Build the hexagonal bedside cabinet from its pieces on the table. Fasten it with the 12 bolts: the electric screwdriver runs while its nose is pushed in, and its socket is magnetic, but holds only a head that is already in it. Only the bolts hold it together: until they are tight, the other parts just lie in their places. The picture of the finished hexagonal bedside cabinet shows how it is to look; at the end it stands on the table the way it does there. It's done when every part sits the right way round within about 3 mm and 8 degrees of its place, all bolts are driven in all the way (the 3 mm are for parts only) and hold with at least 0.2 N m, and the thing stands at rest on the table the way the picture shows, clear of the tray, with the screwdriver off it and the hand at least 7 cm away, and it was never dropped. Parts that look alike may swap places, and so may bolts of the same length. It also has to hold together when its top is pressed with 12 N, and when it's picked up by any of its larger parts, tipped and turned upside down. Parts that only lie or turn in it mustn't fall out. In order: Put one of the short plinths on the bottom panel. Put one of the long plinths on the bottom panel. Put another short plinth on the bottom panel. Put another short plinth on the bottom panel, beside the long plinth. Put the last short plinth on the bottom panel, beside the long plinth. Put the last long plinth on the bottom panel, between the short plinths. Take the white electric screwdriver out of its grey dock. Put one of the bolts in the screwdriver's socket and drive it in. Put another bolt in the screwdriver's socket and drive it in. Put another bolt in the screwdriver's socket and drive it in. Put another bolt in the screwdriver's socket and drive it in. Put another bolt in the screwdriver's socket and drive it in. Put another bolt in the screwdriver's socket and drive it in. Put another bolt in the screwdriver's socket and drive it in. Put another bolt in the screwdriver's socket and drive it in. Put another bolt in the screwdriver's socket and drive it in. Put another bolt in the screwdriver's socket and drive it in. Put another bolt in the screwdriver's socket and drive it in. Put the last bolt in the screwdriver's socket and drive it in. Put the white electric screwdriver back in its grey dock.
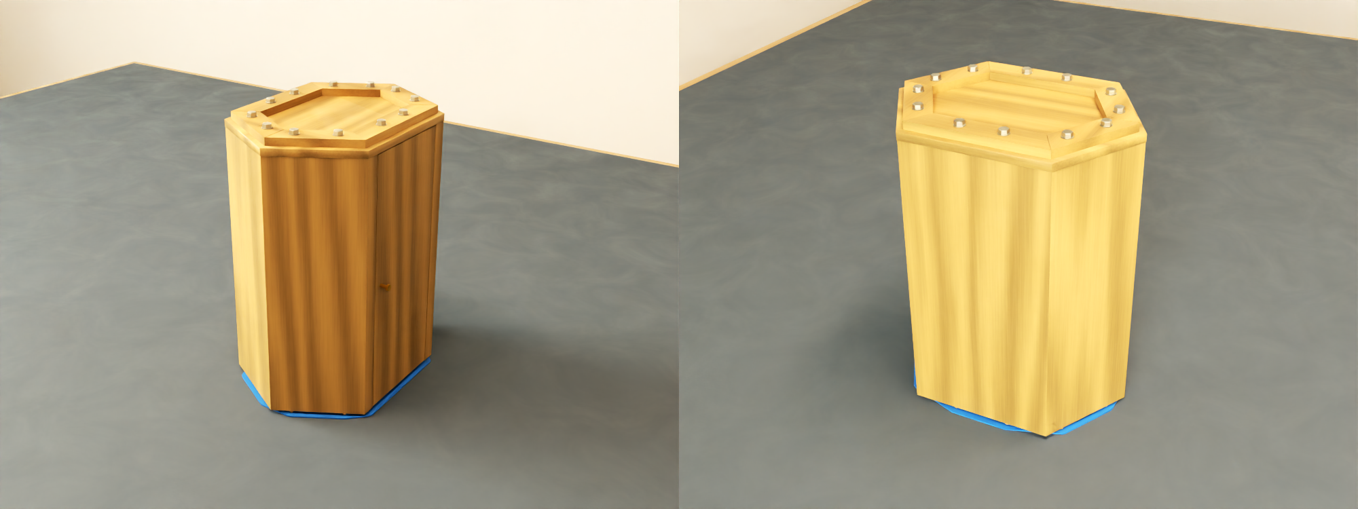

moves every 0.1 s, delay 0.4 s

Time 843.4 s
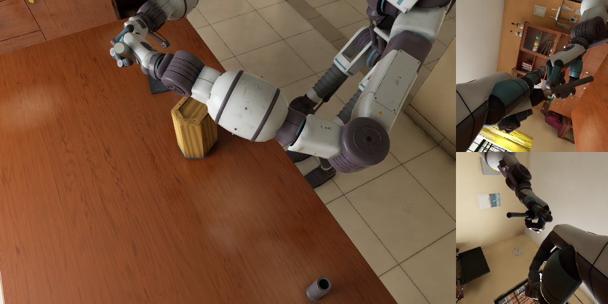C557 R408675453438525426533422447000t525550633i528565635m509556579e485689607 L419661428420559506534554423000t583382597i531449598m508456582e574666366

hold
hold
hold
hold
hold
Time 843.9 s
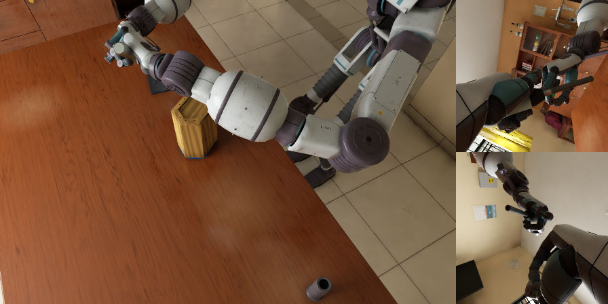C557 R406673448443518420540421454000t525550633i528565635m509556579e481686601 L419661428420559506534554423000t583382597i531449598m508456582e574666366

R500500500
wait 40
R501500502500499501500
R504501504501498502500
R508503509501496505500
R514505514502494508500 Lm500497493
R518508520504492511500
R524510525505490513500
R526513528505488514500t500504498i501496498
